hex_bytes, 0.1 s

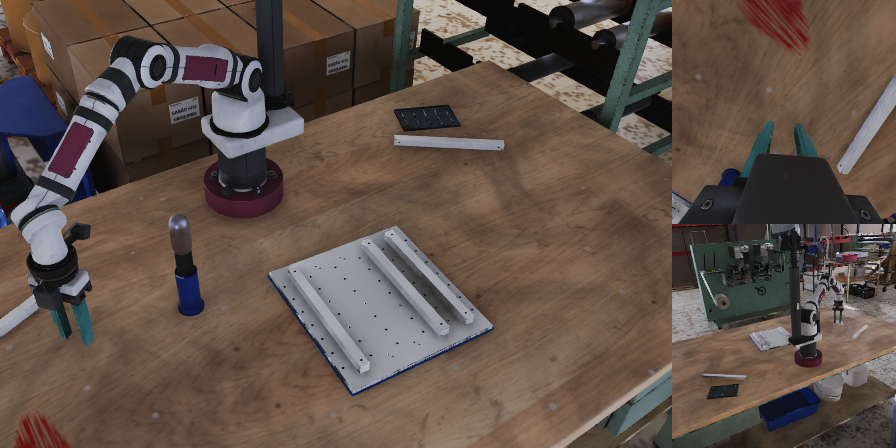R -394 896 755, 0 100 0, -95 1 30, 30. Camera 968, 2 65 76, 100 -3 0

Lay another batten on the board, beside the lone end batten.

7EC9267FF7FC8098819FE
